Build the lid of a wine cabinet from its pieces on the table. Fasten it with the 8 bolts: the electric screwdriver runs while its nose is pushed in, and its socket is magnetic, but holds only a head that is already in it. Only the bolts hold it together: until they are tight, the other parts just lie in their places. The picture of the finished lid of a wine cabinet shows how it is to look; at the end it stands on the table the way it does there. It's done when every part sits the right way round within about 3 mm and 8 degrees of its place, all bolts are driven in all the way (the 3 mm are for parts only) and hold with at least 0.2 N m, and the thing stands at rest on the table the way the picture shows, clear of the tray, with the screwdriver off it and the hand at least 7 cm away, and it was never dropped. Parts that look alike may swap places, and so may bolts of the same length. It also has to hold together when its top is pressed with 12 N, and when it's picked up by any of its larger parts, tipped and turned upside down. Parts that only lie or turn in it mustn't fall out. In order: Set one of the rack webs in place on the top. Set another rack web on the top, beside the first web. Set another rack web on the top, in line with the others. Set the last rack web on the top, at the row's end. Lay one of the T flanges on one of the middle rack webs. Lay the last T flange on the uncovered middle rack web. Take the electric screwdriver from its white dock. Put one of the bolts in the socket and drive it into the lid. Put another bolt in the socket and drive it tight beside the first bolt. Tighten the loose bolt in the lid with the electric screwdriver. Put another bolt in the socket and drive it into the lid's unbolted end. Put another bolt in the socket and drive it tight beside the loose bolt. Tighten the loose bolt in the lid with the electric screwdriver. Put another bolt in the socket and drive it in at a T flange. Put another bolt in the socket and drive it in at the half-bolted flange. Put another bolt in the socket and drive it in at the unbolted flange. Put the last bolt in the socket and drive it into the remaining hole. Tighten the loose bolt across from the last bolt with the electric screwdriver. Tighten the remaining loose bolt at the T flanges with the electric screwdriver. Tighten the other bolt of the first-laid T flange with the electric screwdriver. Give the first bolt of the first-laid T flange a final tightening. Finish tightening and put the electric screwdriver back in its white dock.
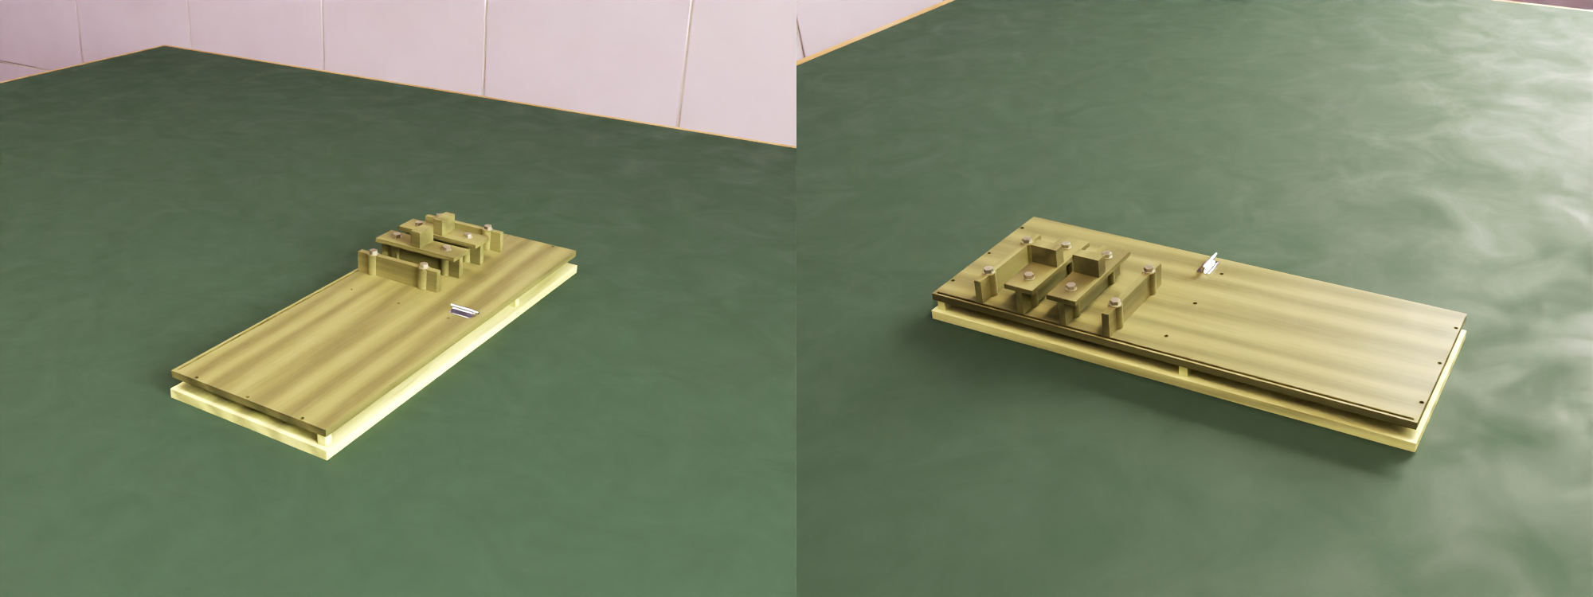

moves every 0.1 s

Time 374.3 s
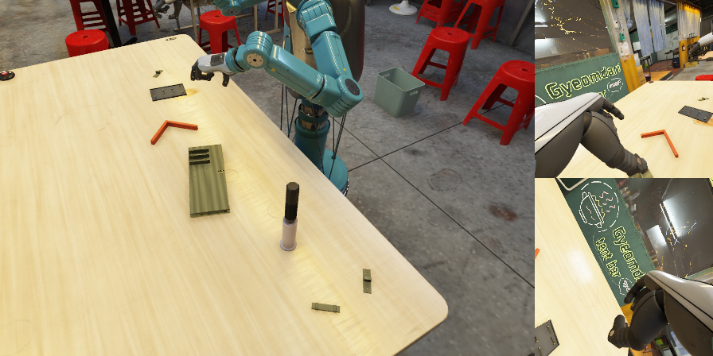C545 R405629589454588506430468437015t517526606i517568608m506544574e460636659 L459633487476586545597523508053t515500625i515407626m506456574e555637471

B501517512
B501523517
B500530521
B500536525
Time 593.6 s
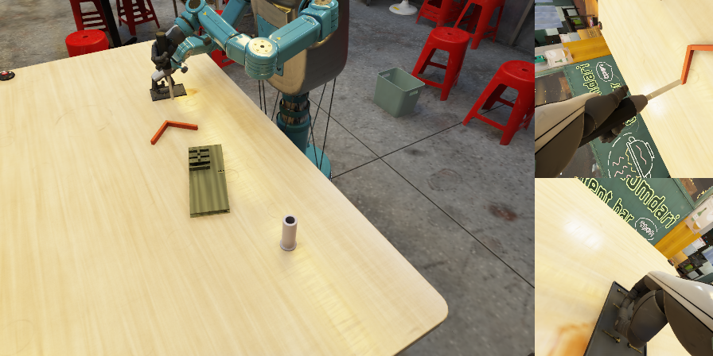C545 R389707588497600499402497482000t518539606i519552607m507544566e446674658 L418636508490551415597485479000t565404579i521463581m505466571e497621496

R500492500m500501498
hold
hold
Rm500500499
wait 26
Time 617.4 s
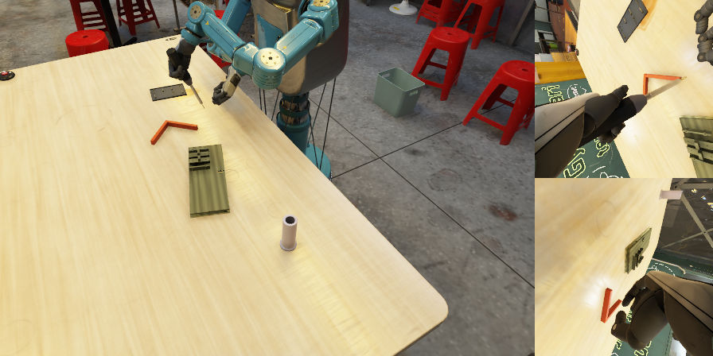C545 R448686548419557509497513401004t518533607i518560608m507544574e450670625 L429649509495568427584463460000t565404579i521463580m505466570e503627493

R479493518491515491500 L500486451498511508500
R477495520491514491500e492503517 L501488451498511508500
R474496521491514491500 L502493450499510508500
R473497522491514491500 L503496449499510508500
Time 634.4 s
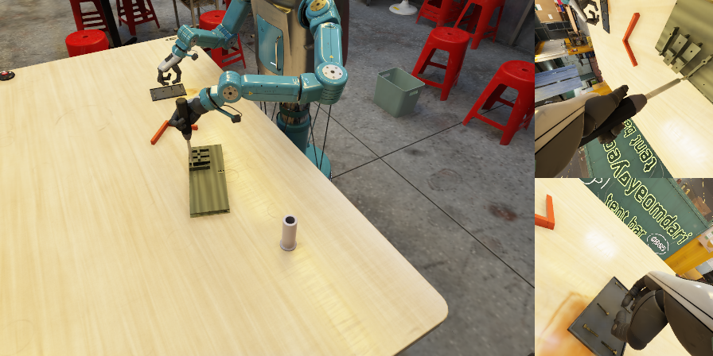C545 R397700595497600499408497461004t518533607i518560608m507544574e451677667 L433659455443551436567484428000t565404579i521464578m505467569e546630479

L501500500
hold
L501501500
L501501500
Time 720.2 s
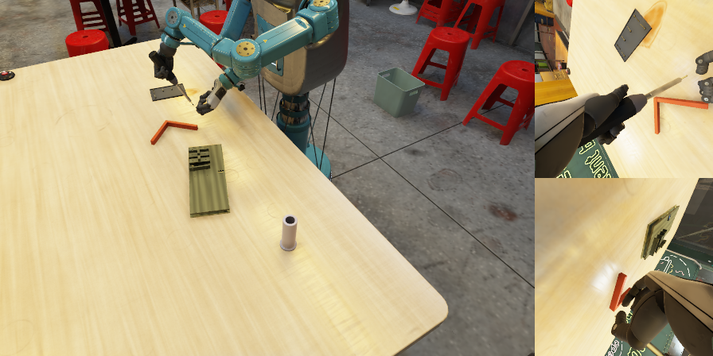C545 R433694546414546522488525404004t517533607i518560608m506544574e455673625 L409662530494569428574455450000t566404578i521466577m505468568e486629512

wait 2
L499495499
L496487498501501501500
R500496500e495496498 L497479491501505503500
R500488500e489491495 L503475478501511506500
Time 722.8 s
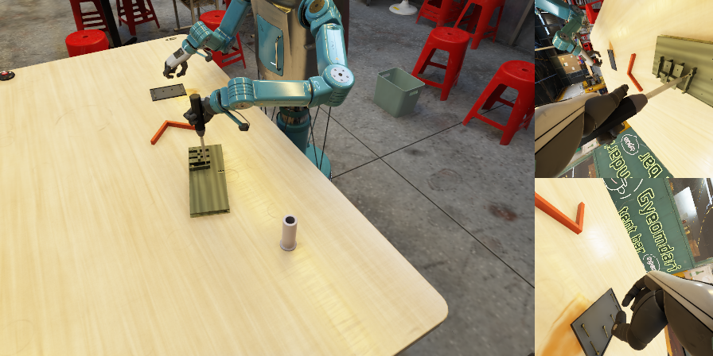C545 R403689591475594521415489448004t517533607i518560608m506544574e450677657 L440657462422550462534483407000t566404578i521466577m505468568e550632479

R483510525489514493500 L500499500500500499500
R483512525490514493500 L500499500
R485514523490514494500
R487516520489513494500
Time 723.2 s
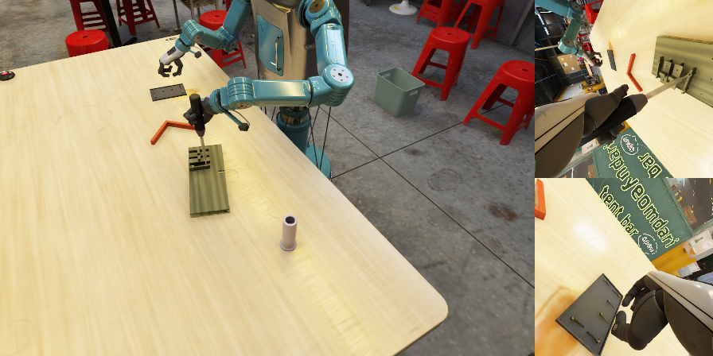C545 R397694600488599510406492467004t517533607i518560608m506544574e454679664 L440657462422550462534483408000t566404578i521466577m505468568e550632479

R490517515490512494500
R494517509492510495500
R498513504495506497500
R499507502
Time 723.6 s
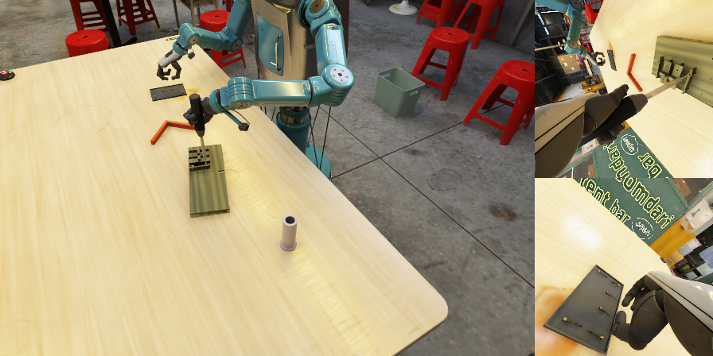C545 R394700604496600499402496481004t517533607i518560608m506544574e458680666 L440657462422550462534483408000t566404578i521466577m505468568e550632479

R500502501
hold
hold
hold
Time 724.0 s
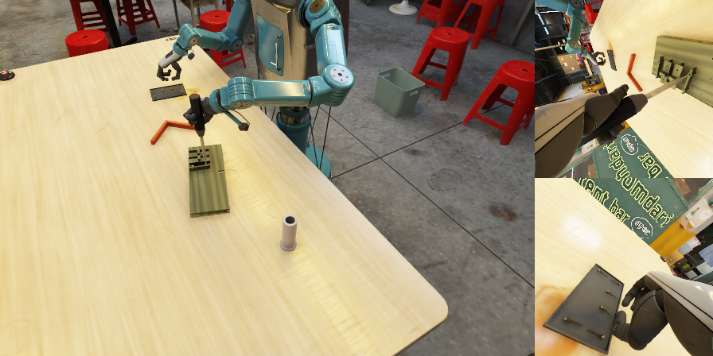C545 R394701604496600499402496482004t517533607i518560608m506544574e458680666 L440657462422550462534483408000t566404578i521466577m505468568e550632479

hold
hold
hold
hold
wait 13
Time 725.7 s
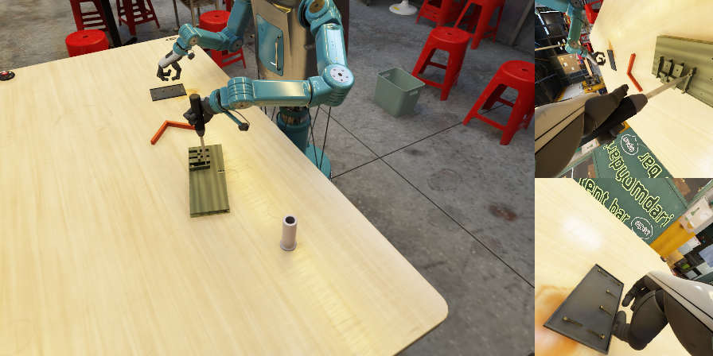C545 R394701604496600499402496482004t517533607i518560608m506544574e458680666 L440657462422550462534483408000t566404578i521466577m505468568e550632479

hold
hold
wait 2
L500501500
L500502500
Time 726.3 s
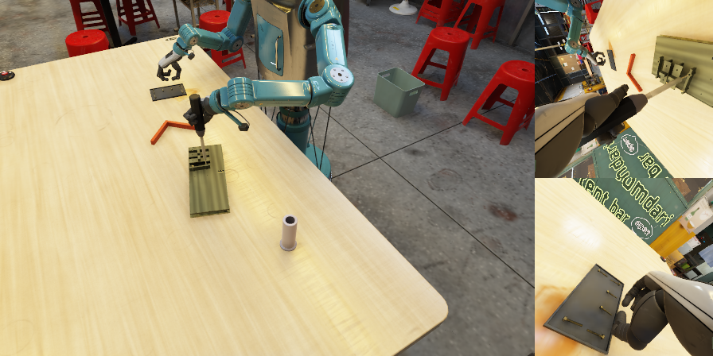C545 R394701604496600499402496482004t517533607i518560608m506544574e458680666 L440658462422550462534483408000t566404578i521466577m505468568e550632479

L500503500
L500503500
hold
L500501500
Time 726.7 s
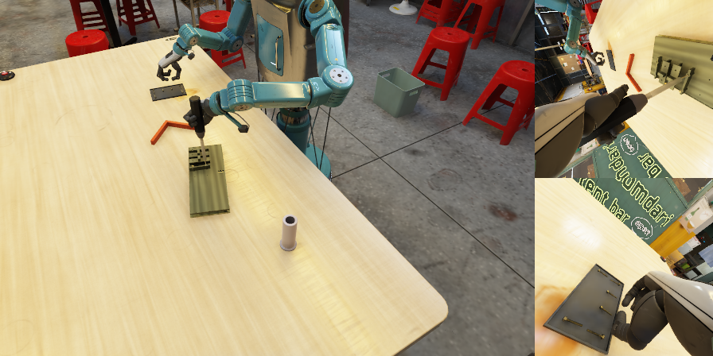C545 R394701604496600499402496482004t517533607i518560608m506544574e458680666 L440659462422550462534483408000t566404578i521466576m505468568e550633480

L500501500
L500502500
hold
hold
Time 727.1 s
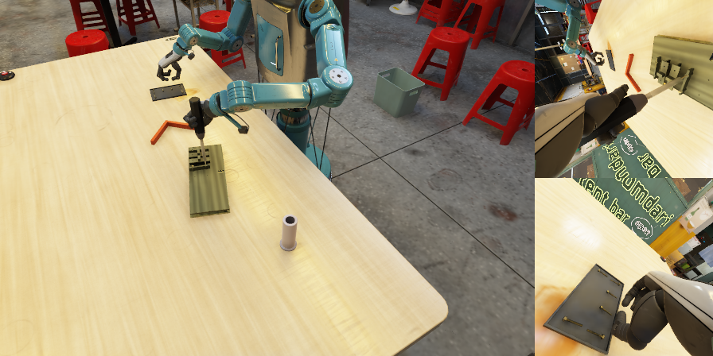C545 R394701604496600499402496482004t517533607i518560608m506544574e458680666 L440660462422550462534483408000t566404578i521466576m505468568e550633480

hold
hold
hold
hold
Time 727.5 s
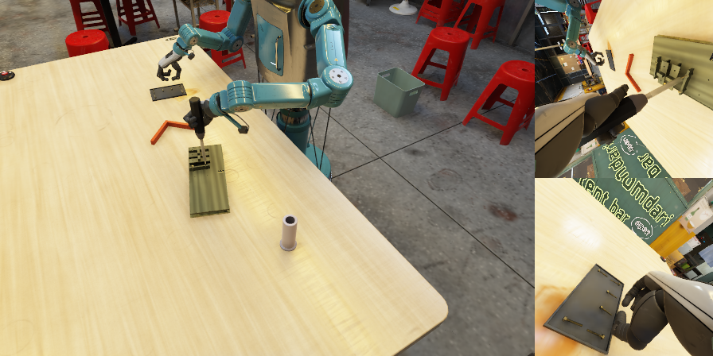C545 R394701604496600499402496482004t517533607i518560608m506544574e458680666 L440660462422550462534483408000t566404578i521466576m505468568e550633480

hold
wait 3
L501501500
L501504499
L501507499
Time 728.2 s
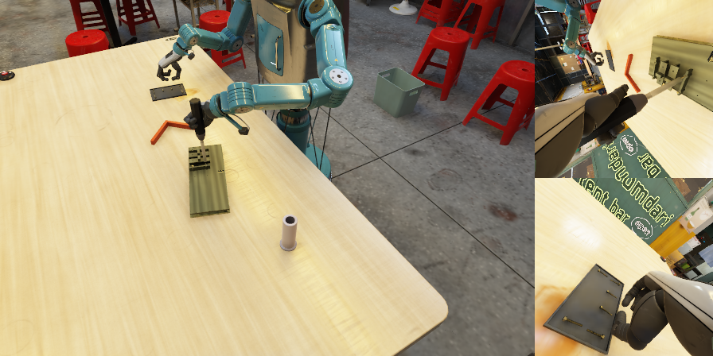C545 R394701604496600499402496482004t517533607i518560608m506544574e458680666 L440661461422550462534483408000t566404578i521466576m505468568e550634480

L500507499
L500505500
L501503500
L501502500
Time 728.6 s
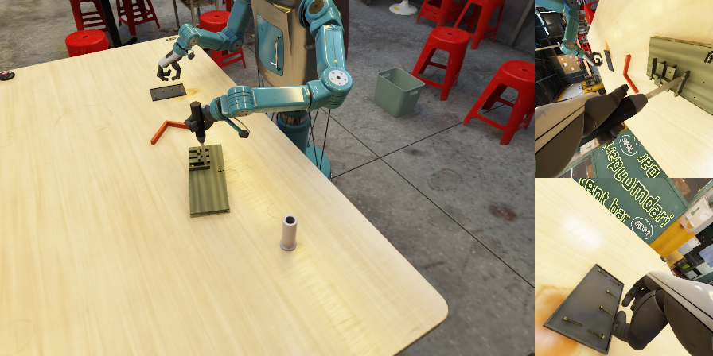C545 R394701604496600499402496482004t517533607i518560608m506544574e458680666 L440663461422550462534483407000t566404578i521466576m505468568e550635480

L501501500
L501501500
hold
L501501500
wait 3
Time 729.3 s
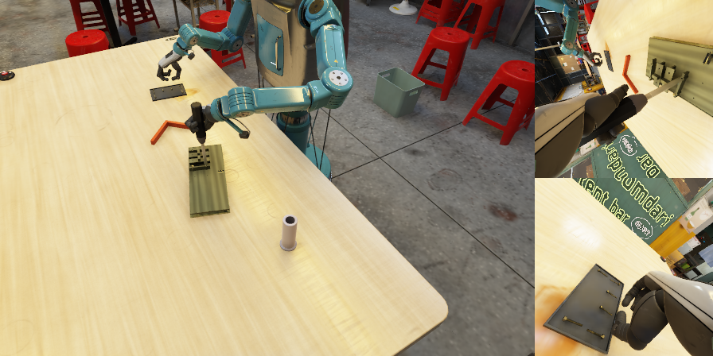C545 R394701604496600499402496482004t517533607i518560608m506544574e458680666 L440664461422550462534483408000t566404578i521466576m505468567e550635480

hold
hold
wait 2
Li501500492
hold
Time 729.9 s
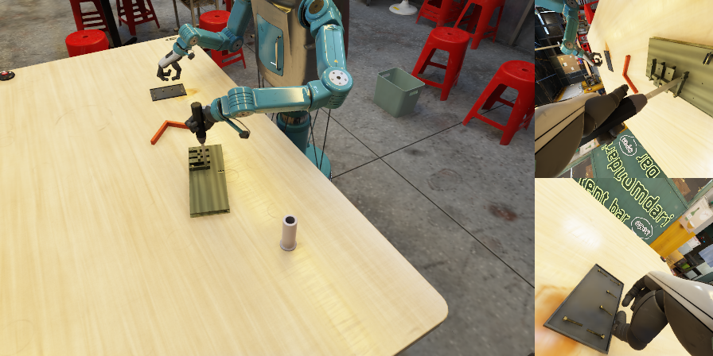C545 R394701604496600499402496482004t517533607i518560608m506544574e458680666 L440664461422551462534483408000t566404578i521466576m505468567e550635480

Lm500496491
hold
hold
L500502500
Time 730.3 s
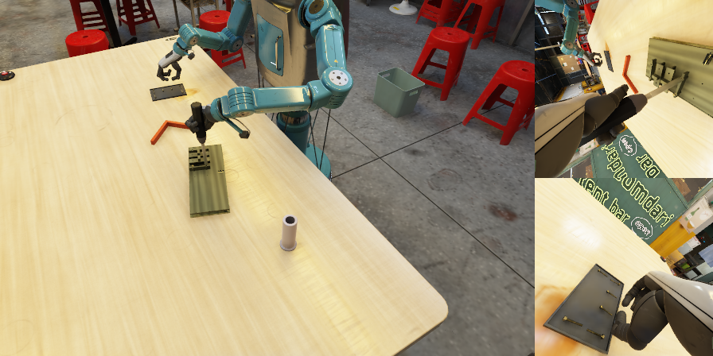C545 R394701604496600499402496482004t517533607i518560608m506544574e458680666 L440664461423551462534483407000t566404578i521466576m505468567e550635480

L499503500m501496491
L499504500
L499504500
L500505500
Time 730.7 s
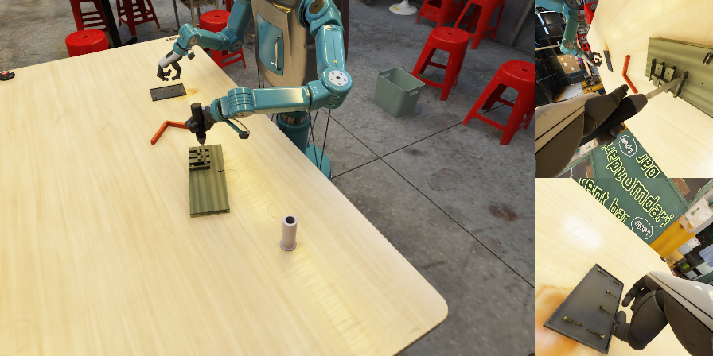C545 R394701604496600499402496482004t517533607i518560608m506544574e458680666 L440664461423551462534483408000t566404578i521466576m505469567e550635480

L500506500
L500506499
hold
L499505500
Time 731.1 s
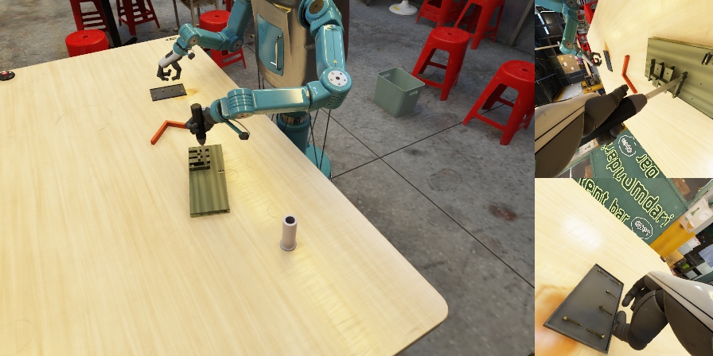C545 R394701605496600499402496482004t517533607i518560608m506544574e458680666 L440665461423551462534483408000t566404578i521466576m505469567e549636480

hold
hold
L500505500
hold
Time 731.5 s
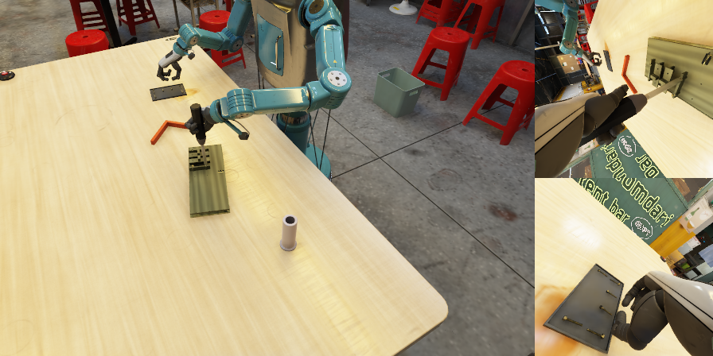C545 R394701605496600499402496482004t517533607i518560608m506544574e458680666 L440665461423551462534483408000t566404578i521466576m505469567e549636481

hold
hold
hold
hold
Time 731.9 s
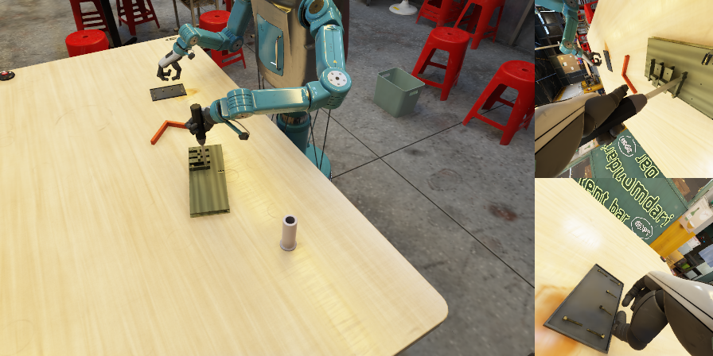C545 R394701605496600499402496482004t517533607i518560608m506544574e458680666 L440665461423551462534483408000t566404578i522466576m505469567e549636481

hold
hold
hold
hold
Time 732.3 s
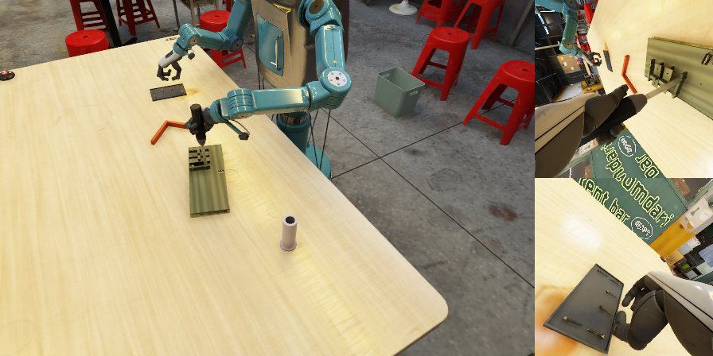C545 R394701605496600499402496482004t517533607i518560608m506544574e458680666 L440665461423551462534483408000t566404578i522466576m505469567e549636481

hold
hold
hold
hold
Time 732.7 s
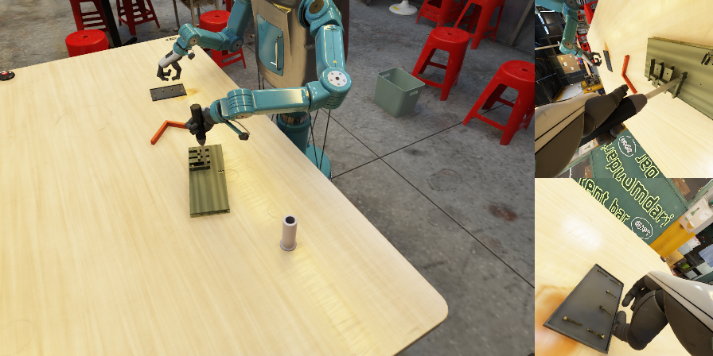C545 R394701605496600499402496482004t517533607i518560608m506544574e458680666 L440665461423551462534483408000t566404578i522466576m505469567e549636481

hold
hold
hold
hold
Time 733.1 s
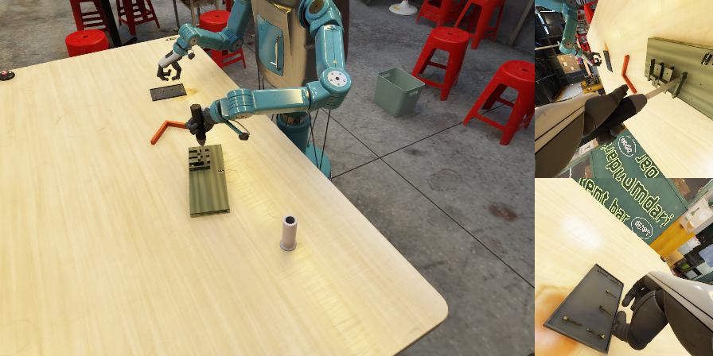C545 R394701605496600499402496482004t517533607i518560608m506544574e458680666 L440665461423551462534483408000t566404578i522466576m505469567e549636481

hold
hold
hold
hold
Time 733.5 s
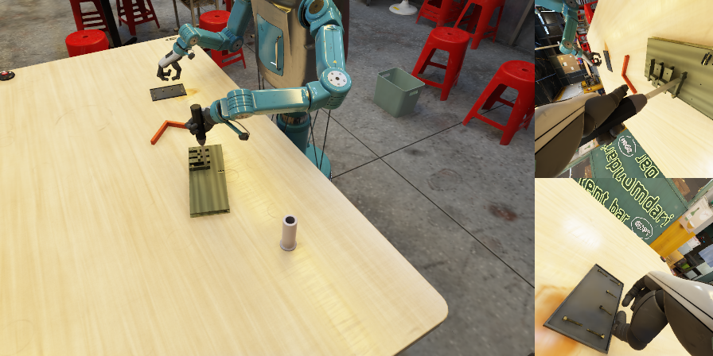C545 R394701605496600499402496482004t517533607i518560608m506544574e458680666 L440665461423551462534483408000t566404578i522466576m505469567e549636481

hold
hold
hold
hold
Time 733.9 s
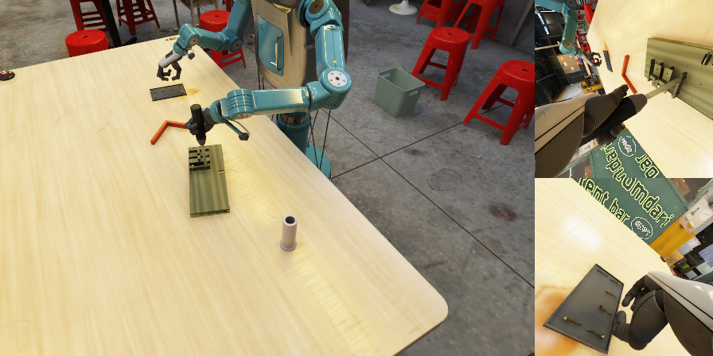C545 R394701605496600499402496482004t517533607i518560608m506544574e458680666 L440665461423551462534483408000t566404578i522466576m505469567e549636481

hold
hold
hold
L500504500
